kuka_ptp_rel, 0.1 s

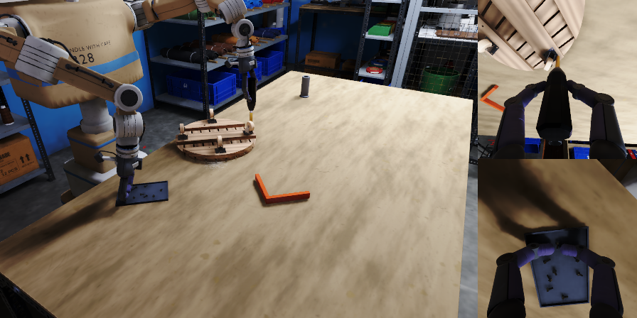R joints 94 11 -128 68 -65 20 24, 423 -241 2, -15 -10 -98, -56 83 0, 8, tips 0 -13 130, 0 12 130. L joints 111 20 -120 63 -69 20 52, 546 286 168, 17 0 -99, -14 99 -2, 26, tips 0 20 144, 0 -22 145. Torso joints 458. Base. Camera 1130 -748 606, -45 73 -51, 85 52 0

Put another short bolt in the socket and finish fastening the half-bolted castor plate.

R: GRIP(6.3)
R: SET_thumb({thumb_x 0.0, thumb_y 2.2, thumb_z 0.3})
R: SET_index({index_x 0.0, index_y -2.6, index_z -0.1})
L: GRIP(10.8)
